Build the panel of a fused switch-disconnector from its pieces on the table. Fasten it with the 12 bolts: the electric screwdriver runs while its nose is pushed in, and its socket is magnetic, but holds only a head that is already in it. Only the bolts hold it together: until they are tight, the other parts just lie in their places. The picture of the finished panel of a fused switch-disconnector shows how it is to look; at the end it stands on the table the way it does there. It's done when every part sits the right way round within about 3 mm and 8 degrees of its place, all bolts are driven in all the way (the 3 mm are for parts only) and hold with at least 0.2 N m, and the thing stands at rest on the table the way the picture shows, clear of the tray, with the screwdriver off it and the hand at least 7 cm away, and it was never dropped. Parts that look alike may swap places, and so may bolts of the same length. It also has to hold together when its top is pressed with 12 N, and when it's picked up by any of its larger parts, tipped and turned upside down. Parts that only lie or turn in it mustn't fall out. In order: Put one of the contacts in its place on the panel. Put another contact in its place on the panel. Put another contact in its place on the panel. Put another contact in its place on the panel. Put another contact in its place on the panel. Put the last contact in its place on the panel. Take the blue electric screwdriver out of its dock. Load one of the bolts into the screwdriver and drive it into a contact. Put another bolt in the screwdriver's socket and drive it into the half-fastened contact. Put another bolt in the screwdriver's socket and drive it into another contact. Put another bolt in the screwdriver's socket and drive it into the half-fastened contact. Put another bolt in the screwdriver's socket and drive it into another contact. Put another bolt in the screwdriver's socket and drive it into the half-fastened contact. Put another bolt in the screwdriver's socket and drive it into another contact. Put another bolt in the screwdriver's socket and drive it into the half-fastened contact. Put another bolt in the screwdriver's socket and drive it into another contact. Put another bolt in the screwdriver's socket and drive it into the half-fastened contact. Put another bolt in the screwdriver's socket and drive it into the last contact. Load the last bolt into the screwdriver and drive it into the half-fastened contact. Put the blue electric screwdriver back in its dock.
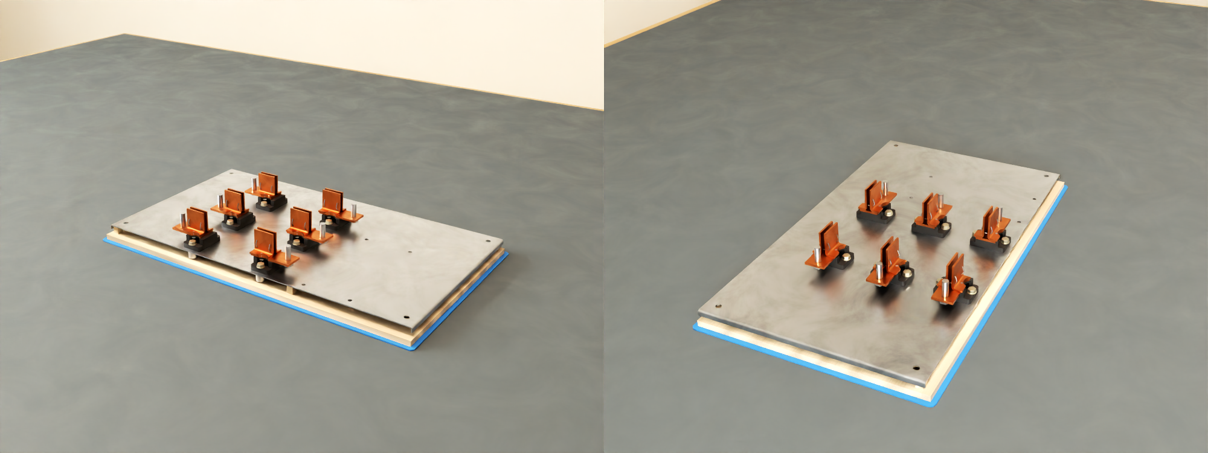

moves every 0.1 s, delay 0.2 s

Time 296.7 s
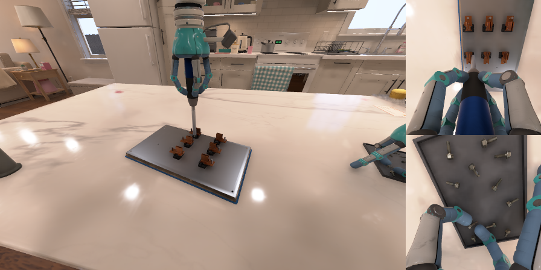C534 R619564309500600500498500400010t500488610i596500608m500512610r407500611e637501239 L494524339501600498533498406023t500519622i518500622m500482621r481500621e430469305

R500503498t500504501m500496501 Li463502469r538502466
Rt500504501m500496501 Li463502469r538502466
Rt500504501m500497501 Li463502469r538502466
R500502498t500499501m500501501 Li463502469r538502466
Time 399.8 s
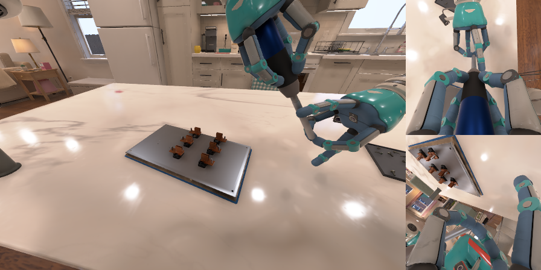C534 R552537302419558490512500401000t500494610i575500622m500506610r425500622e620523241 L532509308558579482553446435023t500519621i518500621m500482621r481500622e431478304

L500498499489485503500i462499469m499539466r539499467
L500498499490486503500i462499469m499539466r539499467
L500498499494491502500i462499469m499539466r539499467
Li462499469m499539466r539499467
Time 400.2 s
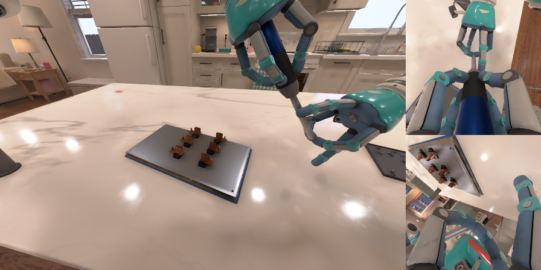C534 R552537302419558490512500401000t500494610i575500622m500506610r425500622e620523241 L532509308559579482568440457023t500519621i518500621m500482621r481500622e430478304

Li462499469m499539466r539499467
Li462499469m499539466r539499467
Li462499469m499539466r539499467
Li462499469m499539466r539499467
Li462499469m499539466r539499467
Li462499469m499539466r539499467
Li462499469m499539466r539499467
Li462499469m499539466r539499467
Li462499469m499539466r539499467
Li462499469m499539466r539499467
Li462499469m499539466r539499467
Li462499469m499539466r539499467
Li462499469m499539466r539499467
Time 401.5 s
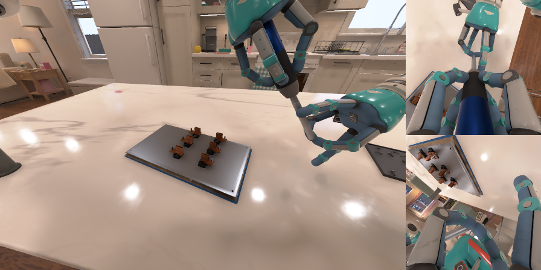C534 R552537302419558490512500401000t500494610i575500622m500506610r425500622e620523241 L532509308559579482569440460023t500519621i518500621m500482621r481500622e430478304

Li462499469m499539466r539499467
Li462499469m499539466r539499467
Rt500502498m500494496 Li462499469m499539466r539499467
Rt500501500m500498499 Li462499469m499539466r539499467
Rt500499500m500501500 Li462499469m499539466r539499467
Rt500498500m500503500 Li462499469m499539466r539499467
Rt500496500m500504500 Li462499469m499539466r539499467
Rt500495500m500504500 L500498499i462499469m499539466r539499467
Rt500494500i509500495m500505500r490500495 Li462499469m499539466r539499467
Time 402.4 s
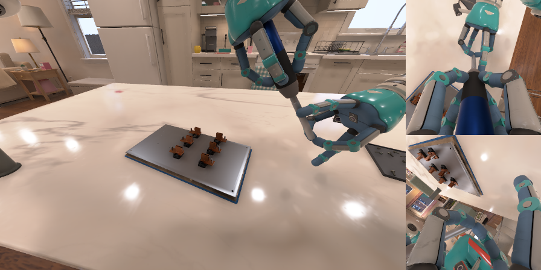C534 R552537302419558490512500401001t500493610i575500622m500507610r425500622e620523241 L532509308559579482569440460023t500519621i518500621m500482621r481500622e430478304

Rt500494501i514500492m500504501r488500494 Li462499468m499539465r539499466
Rt500497501m500503501r488500493 Li462499468m499539465r539499466
Ri512500492r490500493 Li462499468m499539465r539499466
Rt500501500i509500494r492500494 Lt500473482i462499469m499539466r539499467
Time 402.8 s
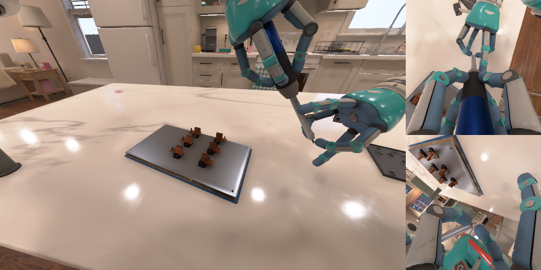C534 R552537302419558490512500401013t500486611i585500617m500512611r415500618e620523241 L532509308559579483569440460023t500519621i518500621m500482621r481500622e431478304

Rr492500494 Li462499469m499539466r539499467
Ri503500497 Li462499468m499539465r539499466
R503496499i501500499 L499497499i462499468m499539465r539499466
R508493498 L499496500i462499468m499539465r539499466
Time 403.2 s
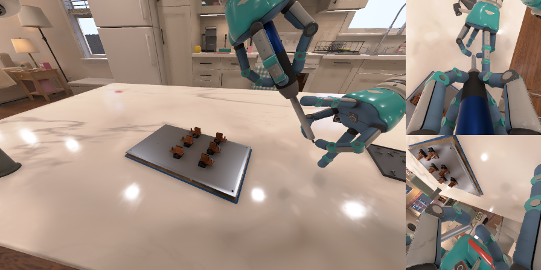C534 R552537302419558490512500401013t500486611i595500609m500513611r405500610e620523241 L532509308559579483569440460023t500519621i518500621m500482621r481500622e431478304

R515489497 L497494500i462499469m499539466r539499467
R521487497498502499500r498500498 L494490502i462499469m499539465r539499466
R527488499491507496500 L490486508i462499469m499539465r539499466
R532492501483514493500 L486484514502502501500i462499469m499539465r539499466
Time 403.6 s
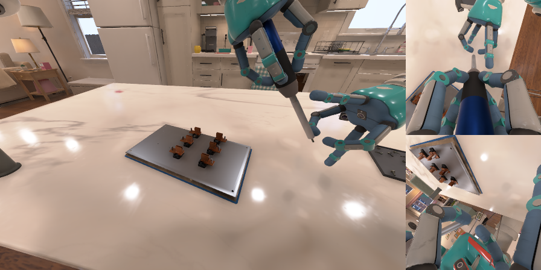C534 R556534302419558490512500401013t500487611i596500609m500513611r405500610e623521240 L531508308559579482569440460023t500519621i518500621m500482621r481500622e429477304

R535498504475521490500 L479488519505505504500i462499469m499539465r539499466
R535503506469527488500 L473493520508509508500i462499469m499539465r539499466
R532504507467531486500 L465499518512516512500i462499469m499539465r539499466
R529504506467533485500 L459504514516521516500i462499469m499539465r539499466
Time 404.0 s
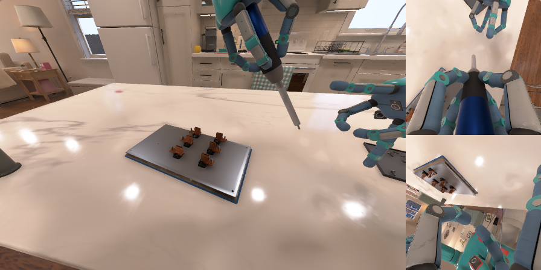C534 R572533303425565492480466408013t500487611i596500609m500513611r405500610e630513239 L522504316553583484569447451023t500519621i518500621m500482621r481500622e426473304

R524503504468534486500 L456508512517524519500i462499469m499539465r539499466
R521502504469536486500 L455509511516526520500i462499469m499539465r539499466
R520502503470538486500 L458510511512525519500i462499469m499539465r539499466
R519501503472539486500 L462510509509522518500i462499469m499539465r539499466
